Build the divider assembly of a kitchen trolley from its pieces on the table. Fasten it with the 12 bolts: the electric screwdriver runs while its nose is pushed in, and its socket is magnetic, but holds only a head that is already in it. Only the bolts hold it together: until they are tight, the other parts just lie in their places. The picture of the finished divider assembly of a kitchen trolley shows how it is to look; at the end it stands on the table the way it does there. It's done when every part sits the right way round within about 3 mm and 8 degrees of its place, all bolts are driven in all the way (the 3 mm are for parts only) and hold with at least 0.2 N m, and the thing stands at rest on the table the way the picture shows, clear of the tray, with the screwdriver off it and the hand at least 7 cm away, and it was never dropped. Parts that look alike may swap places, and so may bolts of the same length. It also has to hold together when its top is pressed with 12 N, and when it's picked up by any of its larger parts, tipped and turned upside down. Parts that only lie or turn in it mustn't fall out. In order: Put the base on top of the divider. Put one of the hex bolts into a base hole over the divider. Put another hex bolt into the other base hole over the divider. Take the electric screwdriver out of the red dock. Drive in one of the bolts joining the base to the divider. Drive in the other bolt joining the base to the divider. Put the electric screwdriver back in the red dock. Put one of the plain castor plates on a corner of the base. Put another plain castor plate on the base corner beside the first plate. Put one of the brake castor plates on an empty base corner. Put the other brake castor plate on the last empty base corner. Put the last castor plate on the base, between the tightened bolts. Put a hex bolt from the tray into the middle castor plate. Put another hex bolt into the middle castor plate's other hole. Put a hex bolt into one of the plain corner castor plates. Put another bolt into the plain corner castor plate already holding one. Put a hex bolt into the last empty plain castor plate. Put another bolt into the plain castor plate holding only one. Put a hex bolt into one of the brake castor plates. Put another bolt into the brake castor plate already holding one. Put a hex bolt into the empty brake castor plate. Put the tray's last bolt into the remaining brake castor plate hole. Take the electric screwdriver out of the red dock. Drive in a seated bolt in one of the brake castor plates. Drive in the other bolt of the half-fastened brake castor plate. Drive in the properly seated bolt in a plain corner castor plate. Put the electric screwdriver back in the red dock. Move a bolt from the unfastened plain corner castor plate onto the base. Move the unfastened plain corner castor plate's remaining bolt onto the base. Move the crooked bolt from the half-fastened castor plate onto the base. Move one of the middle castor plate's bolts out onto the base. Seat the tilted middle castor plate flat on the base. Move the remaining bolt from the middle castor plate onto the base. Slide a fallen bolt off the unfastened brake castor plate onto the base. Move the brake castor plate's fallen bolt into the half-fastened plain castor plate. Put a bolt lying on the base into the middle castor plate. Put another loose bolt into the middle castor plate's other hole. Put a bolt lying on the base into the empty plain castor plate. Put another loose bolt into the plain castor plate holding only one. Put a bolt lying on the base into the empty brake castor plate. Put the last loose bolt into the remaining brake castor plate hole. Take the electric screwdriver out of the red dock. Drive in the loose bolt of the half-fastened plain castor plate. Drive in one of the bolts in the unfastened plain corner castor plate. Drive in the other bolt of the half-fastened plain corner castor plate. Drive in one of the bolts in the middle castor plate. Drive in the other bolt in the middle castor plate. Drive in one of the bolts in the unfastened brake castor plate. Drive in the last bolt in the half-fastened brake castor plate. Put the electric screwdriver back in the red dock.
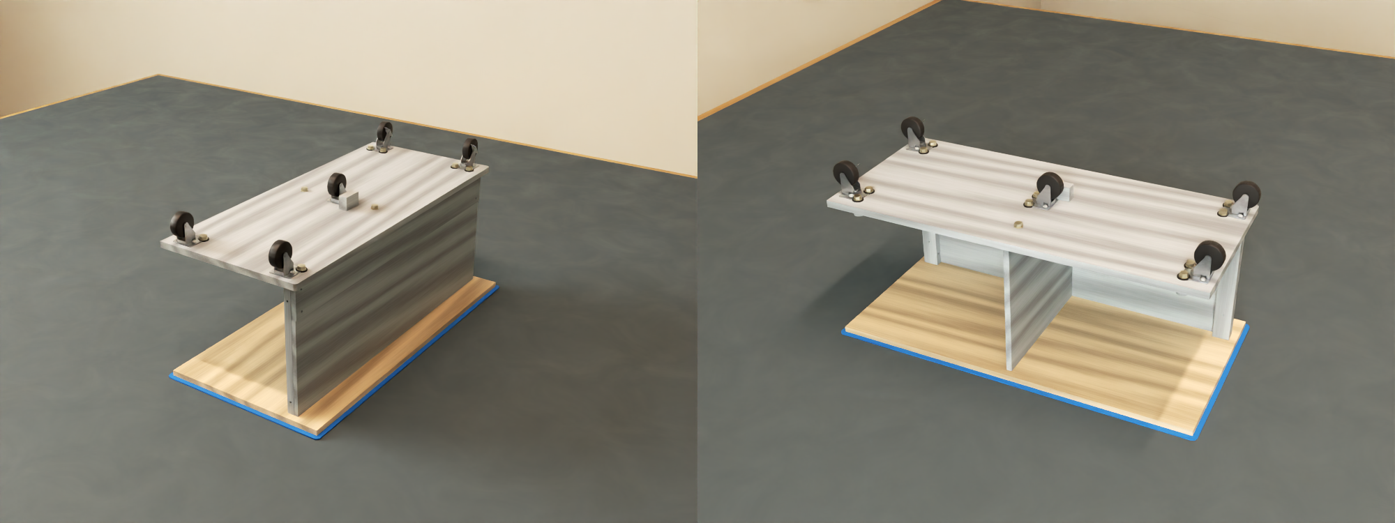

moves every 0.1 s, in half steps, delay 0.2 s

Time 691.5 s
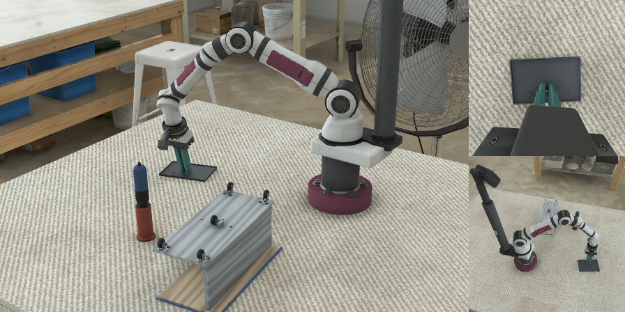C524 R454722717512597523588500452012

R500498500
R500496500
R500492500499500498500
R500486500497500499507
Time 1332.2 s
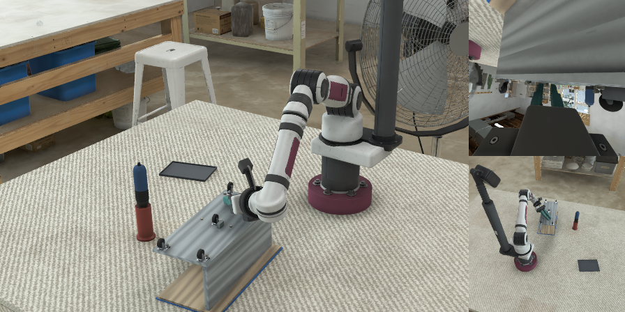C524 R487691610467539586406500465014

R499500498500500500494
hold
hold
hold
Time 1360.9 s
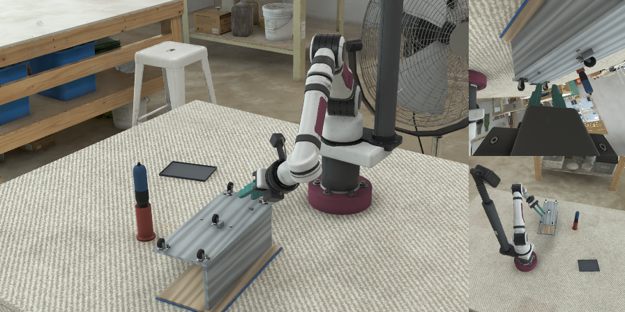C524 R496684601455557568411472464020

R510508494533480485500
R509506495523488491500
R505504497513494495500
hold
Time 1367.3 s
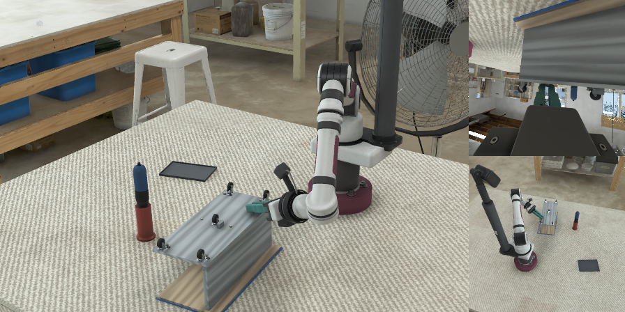C524 R498691601446539575419499442007

hold
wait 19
R500498500
R500492500
R500482500497500499500
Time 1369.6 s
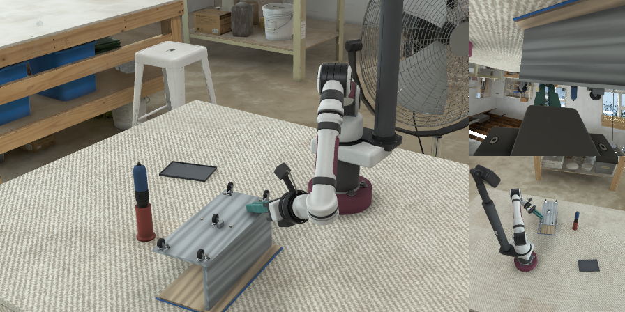C524 R498691601446539575419499442006

R500474500495504503500
R501472502489512509500
R505472504480518514500
R506480506471528521500
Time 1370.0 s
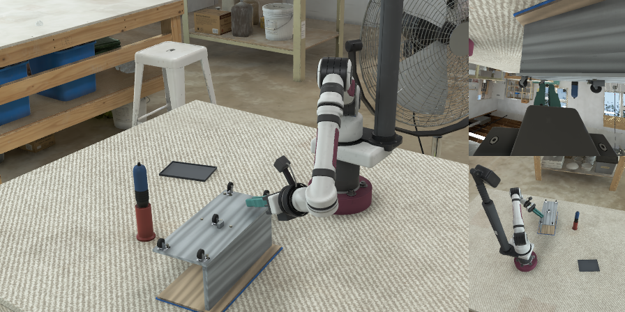C524 R498687601447540575418497443006

R507488508463538528500
R509494508459542533500
R511496507459544533500
R510496506462548534500
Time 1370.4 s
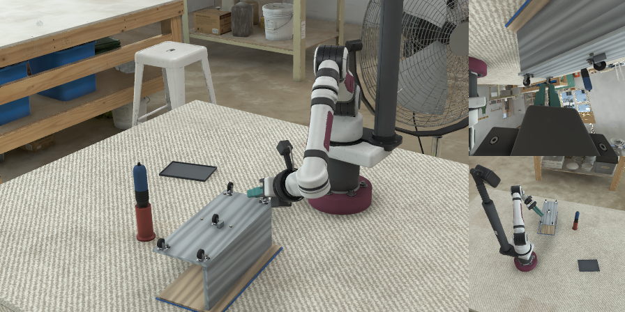C524 R500683602456550575410471467006

R510496506464548534500
R510498506465548536500
R510500506465550536500
R509500504467550535500
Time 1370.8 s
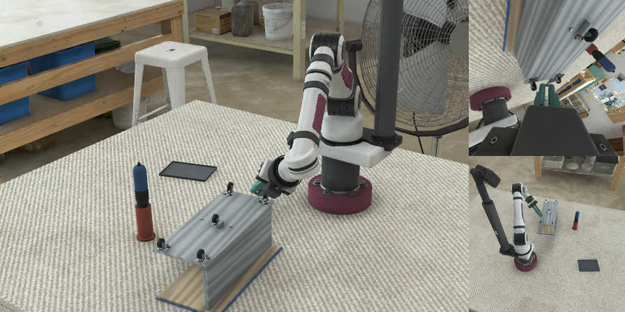C524 R502682604467562571417445509006

R508500502466552533500
R507498500466552533500
R506496499469552534500
R506496499469552534500
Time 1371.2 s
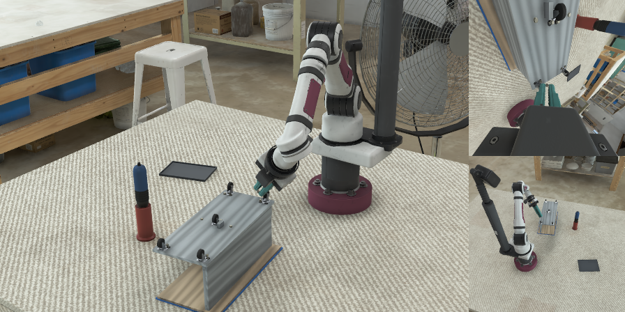C524 R503682605476572565444435551006

R504494495468552532500
R503494494470554531500
R501492495470556531500
R501492495470556529500
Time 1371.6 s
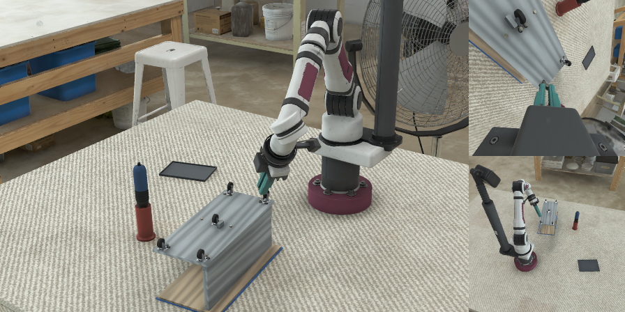C524 R504681604480581555485443580006

R502494496472556528500
R502496499471558526500
R503496501471560521500
R505498504472560519500
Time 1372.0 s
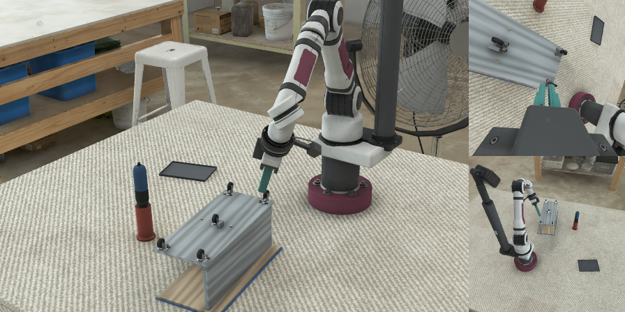C524 R505680603483588544531463588006

R507502505472562516500
R508506507474562511500
R509508508473560506500
R507514508477552504500
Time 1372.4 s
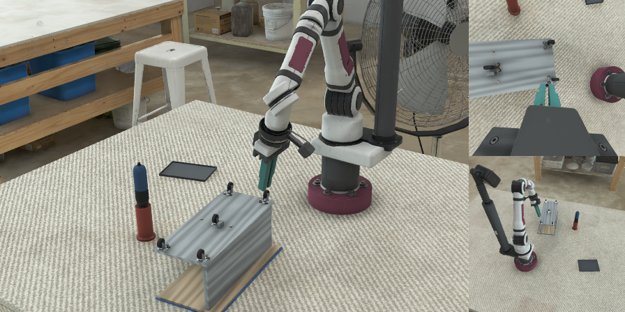C524 R506680604488595530570487570006

R506520506481542504500
R504526507488528503500
R501528506494516501500
R500524504497506499500
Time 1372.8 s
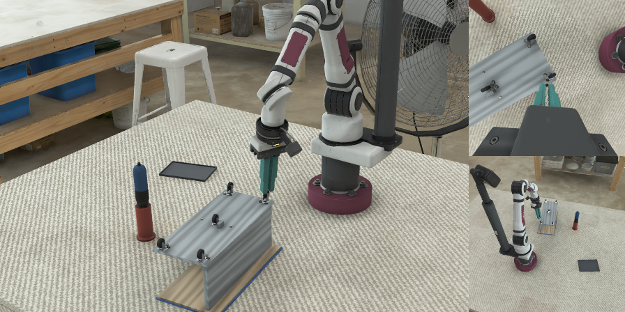C524 R508684606494598518591498542006

R500516504
R501508502
R500504500
hold
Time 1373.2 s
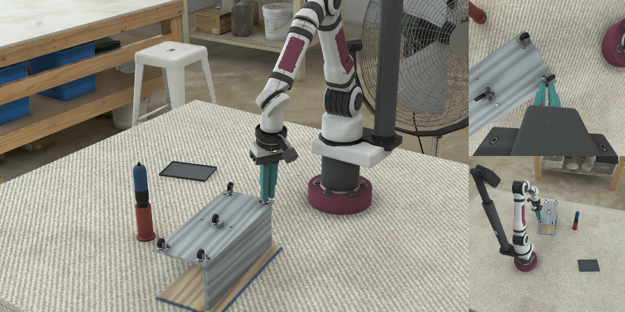C524 R508688607495598517593498538006

hold
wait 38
R501500502500498500500
R499504503500492500500
R499506503500490500500
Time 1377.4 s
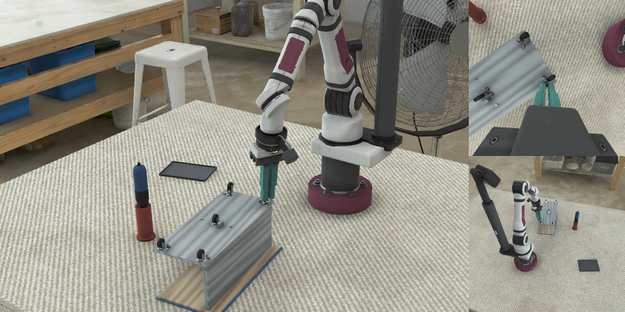C524 R508688607495598517592498538006

R501508502
R500506500
R500506500
R500506500
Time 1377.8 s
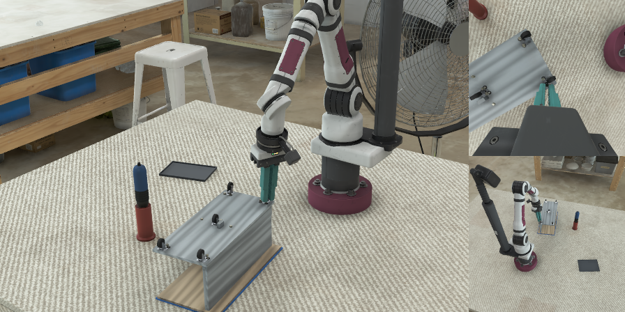C524 R508690607494598516590498543006

hold
hold
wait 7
R503502501
R503504501
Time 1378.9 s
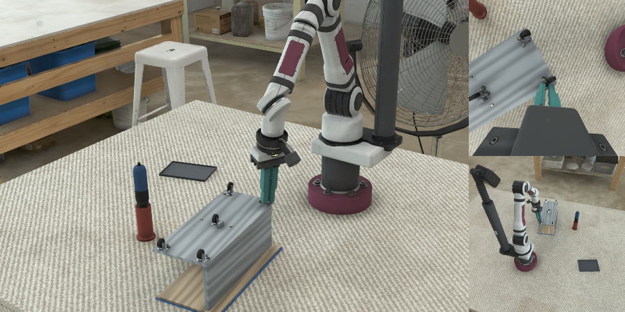C524 R508691607494598516590498543006

R500504500
R500504500
R500504500
R500504500
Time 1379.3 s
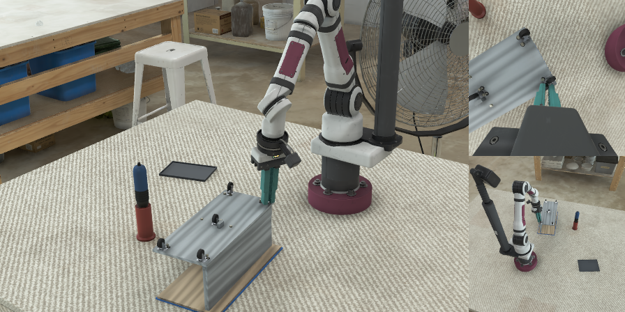C524 R508691608494598516590498543006

R500504500
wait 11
R497504499500504500500
R497504499500510500500
R497504499500514500500
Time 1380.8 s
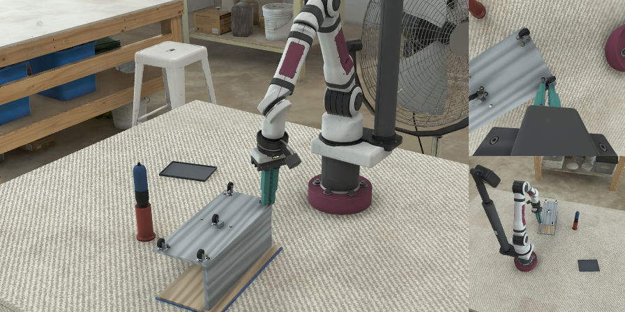C524 R508692607494598517591498542006

R497502499500518500500
R497502499500520500500
R497502499498520501500
R497502499499518503500
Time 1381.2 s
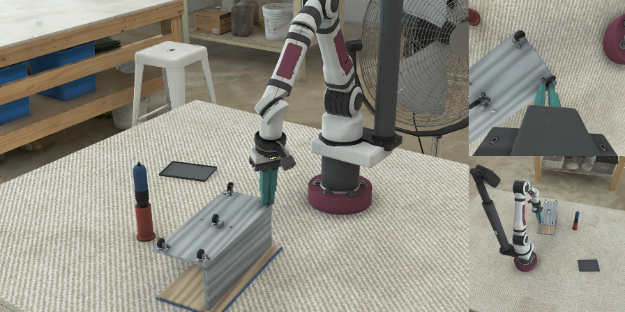C524 R508692607496598518595498532006

R497502499499514503500
R497502499500508500500
hold
hold
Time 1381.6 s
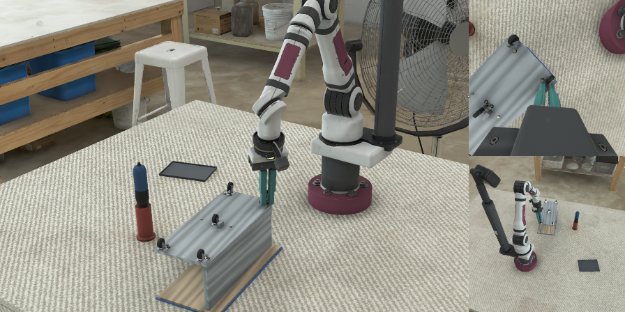C524 R508692607498598518598498520006

hold
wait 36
R498502501499500503504
hold
R497500499
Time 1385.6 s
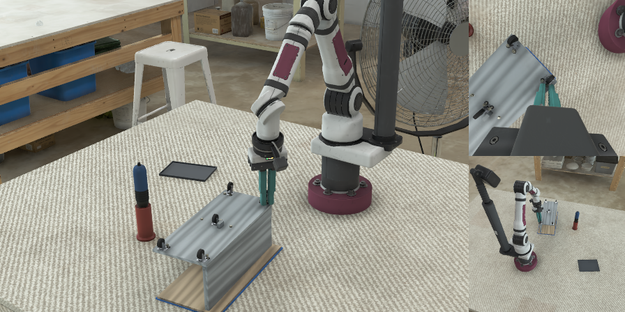C524 R508692607499598518598498520006

R499496498
R501486497
R500476496500498500500
R494466497500494500540
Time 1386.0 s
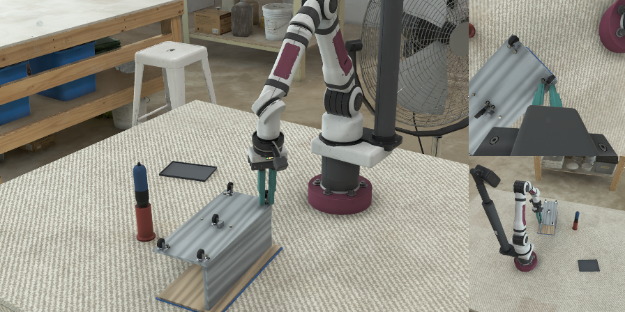C524 R508691607498598518598499520010

R481458499497484499540
R460458502497472502540
R441466509496458505500
R422474517497446506500
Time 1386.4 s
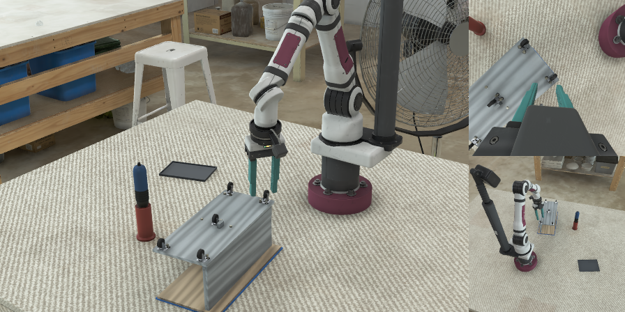C524 R505683607496599516596499528046

R410484524498438508500
R401492529500432512500
R399496533502432515500
R398498536505432516500
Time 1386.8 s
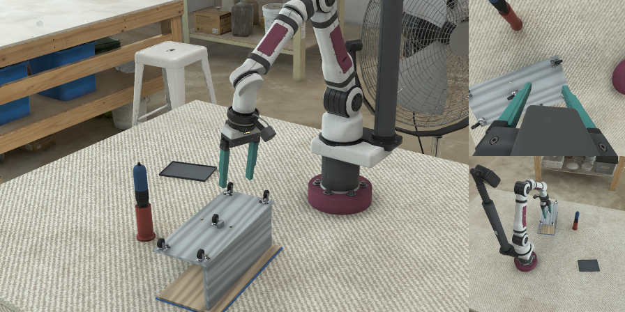C524 R488679610487599510577504563064

R398498540507434517500
R396498544508434518500
R398496547509436520500
R406496545510440522500
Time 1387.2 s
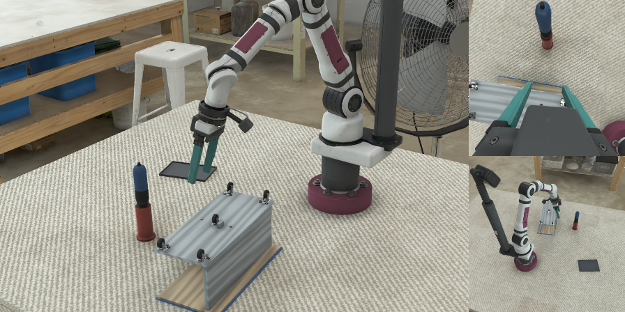C524 R466678617474596502537508593064

R417496544512448521500
R434498538510460517500
R456498528508474514500
R475498517505486509500
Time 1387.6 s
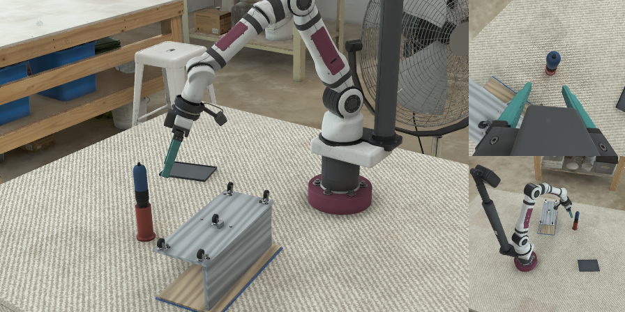C524 R447677626462592496496503600064

R490500506503494505500
hold
R500500500
hold
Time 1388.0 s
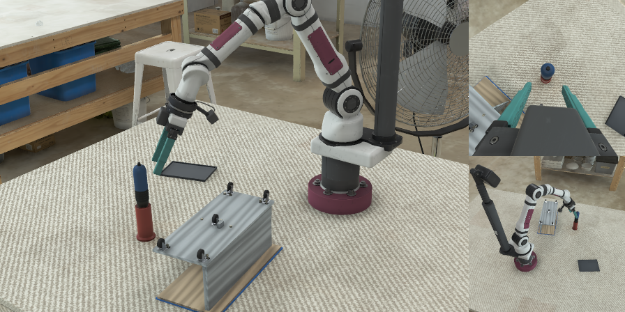C524 R442677629458590494486500599064

hold
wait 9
R497504499
R493512500500500500492
R487522498
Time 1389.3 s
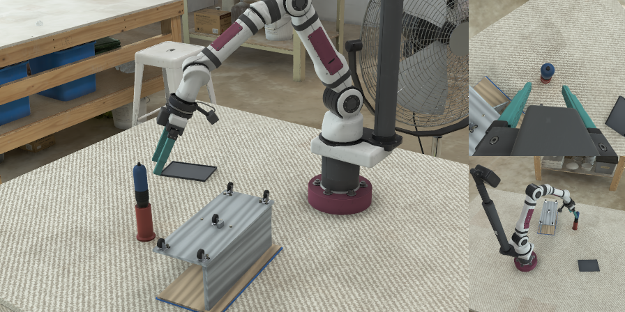C524 R442677629457590494486500599064

R482534497499500498484
R475546496
R469552495
R469554495
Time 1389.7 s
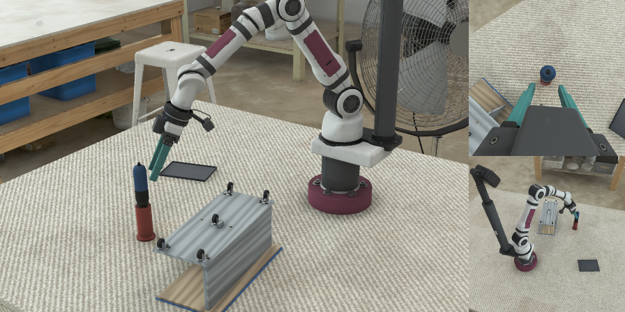C524 R439683628458591494486500599048

R470554496501500502496
R473544497
R480534498
R487522498
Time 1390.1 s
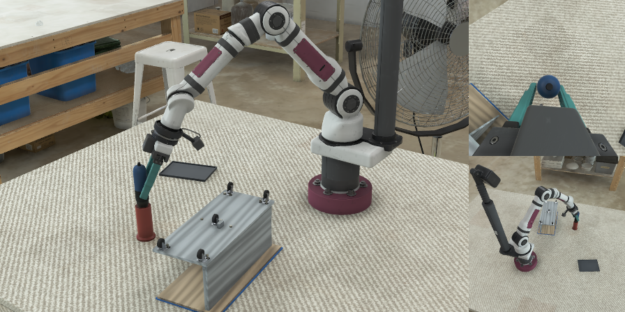C524 R432694627458591495486499599044

R493512500
R496506500
hold
hold
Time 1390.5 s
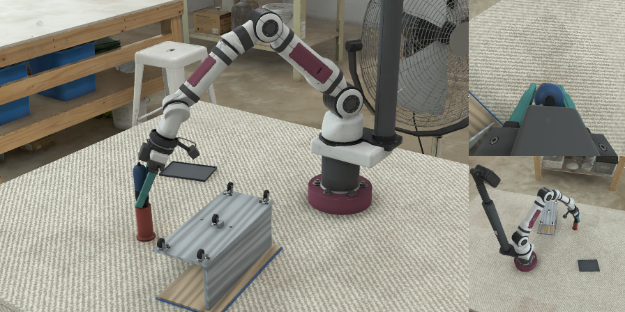C524 R430698627458591495486499599044

R500498500500500500460
R500498500500500500460
R500500500500500500460
hold
R500500500500500500468
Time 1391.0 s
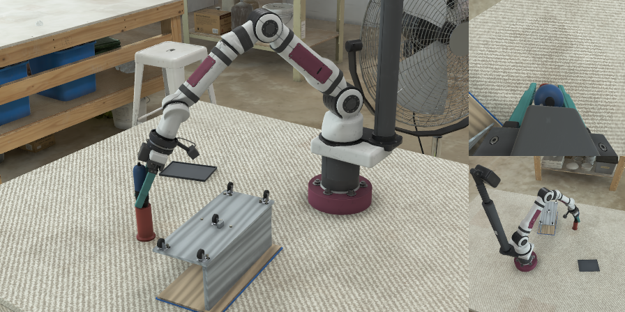C524 R430698627458591495486500599037

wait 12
R500496500
R500492500
R500476500
R500456500
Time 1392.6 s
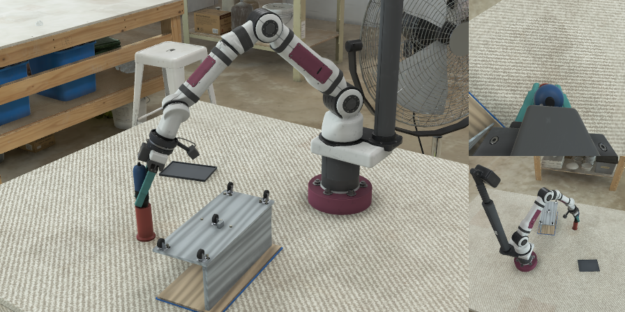C524 R430698627458591495486499599032

R497438499
R499424498
R500422500
R500428500
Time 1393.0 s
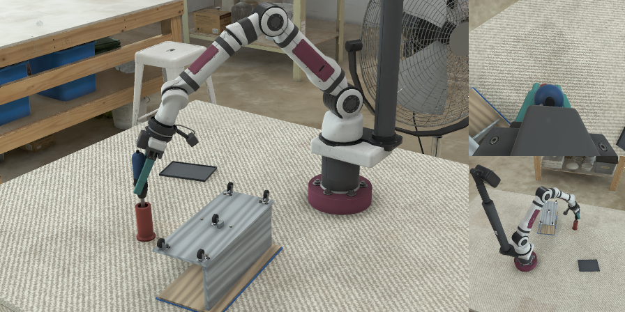C524 R429688627458591495486499599032

R500444500
R499464498
R499480498
hold
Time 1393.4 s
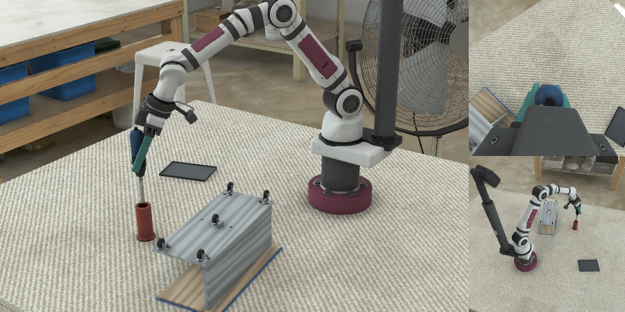C524 R430675627458591495486499599032

hold
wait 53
R502498499
R504496491500498500500
R506492478500494500500
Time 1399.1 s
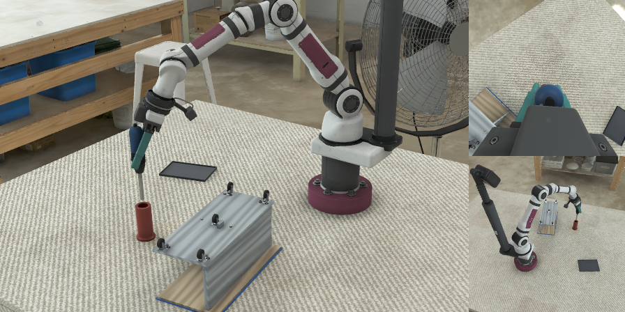C524 R430673627458591495486499599032

R513488458498488501500
R518484439498482501500
R525480423500478500500
R531478413500476500500
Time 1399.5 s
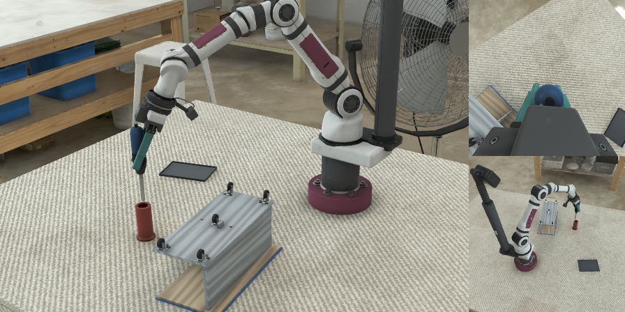C524 R431672622458590493482500598032

R537478407498474501500
R540478405497472499500
R543476406499472498500
R544476408500474500500
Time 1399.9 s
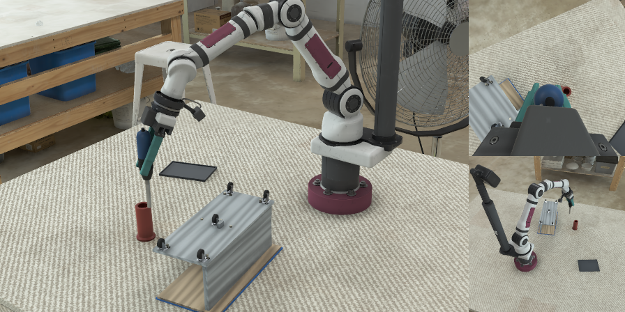C524 R438668604459590486465499594032

R546476409498474501500
R550478411497472499500
R553476412499472498500
R553478412499472498500
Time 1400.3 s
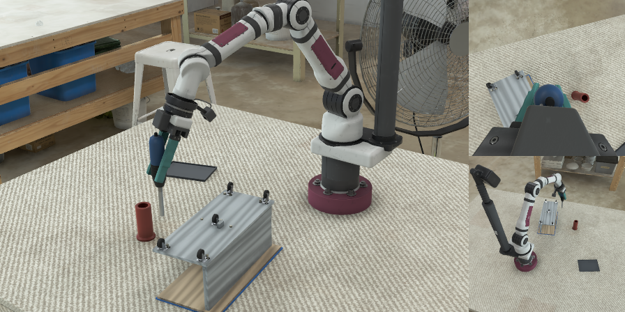C524 R447663585463590479448499586032

R556482412497472499500
R558486416498472501500
R556492421498474501500
R550498427499476498500
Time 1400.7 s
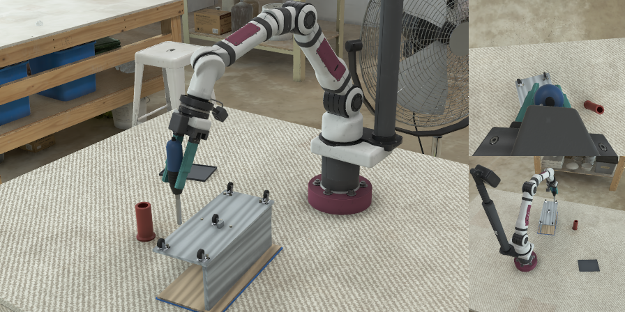C524 R459659566468590471432499573032

R543504443499482498500
R532508459498486501500
R518510478
R508510491
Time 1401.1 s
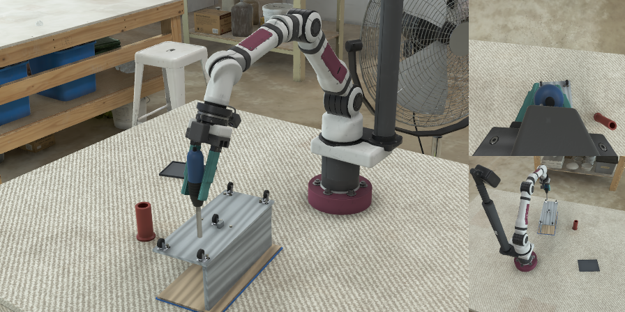C524 R470659552474591467421499561032

hold
hold
hold
hold
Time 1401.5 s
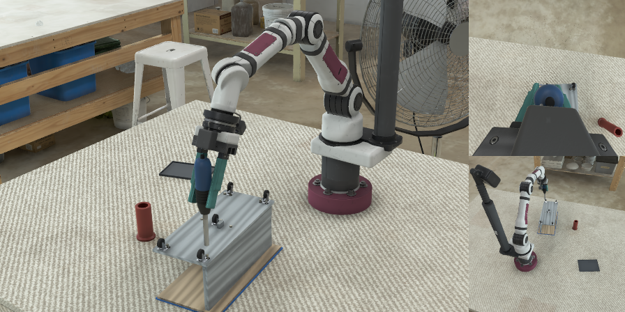C524 R473661549474590465419499559032

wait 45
R500500500499500498500
R497502502498500497500
R493502504497500495500
R494504506494500494500
R496506505494500494500
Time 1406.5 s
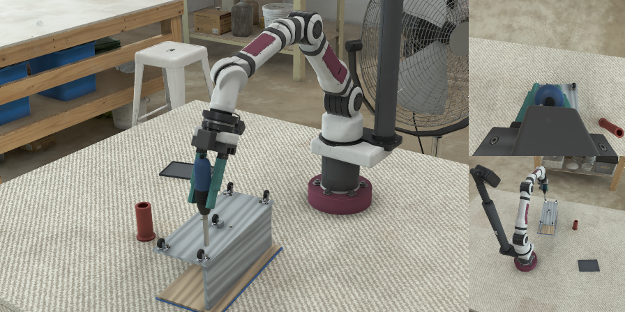C524 R473661549475590465419501559032

R495506503497500495500
R495508503497500495500
R498508504497500495500
R498510504497500495500
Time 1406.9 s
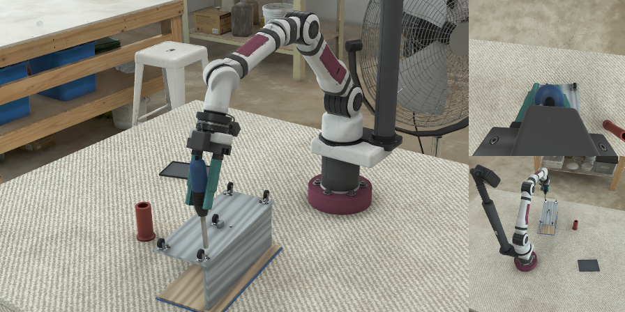C524 R471663550479590462419506559032

R498510504498500497500
R497510502498500497500
R497508502498500497500
R498508501496500498500
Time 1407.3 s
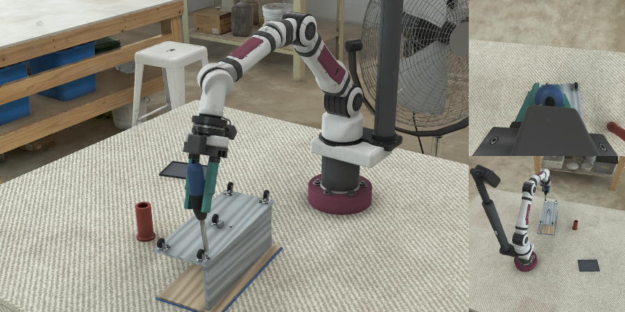C524 R471665550482590460419510558032

R498506501
R498502501
R500504500
R500506500
